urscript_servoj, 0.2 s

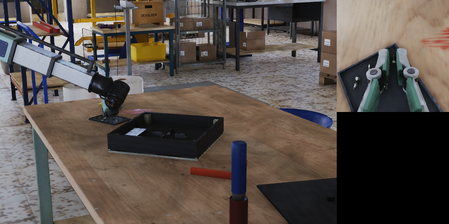R joints 33 68 135 133 48 -102 54, 626 -173 21, 3 85 -53, 100 -3 1, 10. Torso joints 685. Base. Camera 23 -2330 583, 36 90 -25, 92 -38 -2
servoj([0.5683, 1.1874, 0.135, 0.133, 0.8321, -1.7728, 0.9447])
rq_move(228)
set_torso([0.685])
set_base([0.000, 0.000, 0.0000])

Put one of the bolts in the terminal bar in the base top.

rq_move(254)
